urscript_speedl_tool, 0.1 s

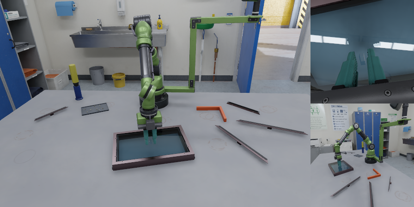R -43 540 739, 0 100 0, 99 0 15, 21. Camera 581, -2 45 89, 100 4 0

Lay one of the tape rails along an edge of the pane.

speedl(in_tool([0.003, -0.010, -0.040, 0.00, 0.00, 0.00]), a=5)
rq_move(197)
